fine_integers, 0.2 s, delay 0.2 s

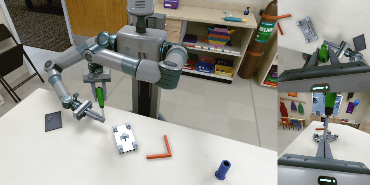R 486 -80 65, 10 98 -16, 99 -10 -1, 2. L 487 -70 237, 0 0 -100, 43 -90 0, 36. Base. Camera 1135 379 889, -73 -27 -63, -35 94 1
48586,-8031,6490,-14099,-12640,-11937,243,48730,-6970,23664,30625,6909,-26,3615,0,0,0

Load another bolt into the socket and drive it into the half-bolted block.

48590,-7990,6806,-14012,-12587,-11988,0,48731,-7129,23463,30596,6882,-13,2648,0,1,-2
